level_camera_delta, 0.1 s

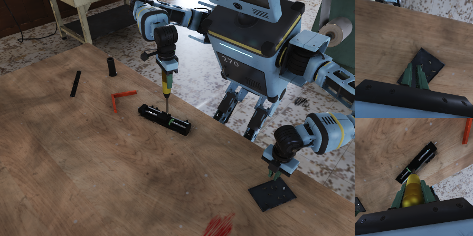R -39 645 902, 0 100 0, -43 0 90, 35. L 362 826 570, 4 100 4, 69 0 -73, 10. Base. Camera 879, 0 68 73, 100 -1 0

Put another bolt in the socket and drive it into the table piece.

R500498500500500500490 L510502492496483504500 B500500500
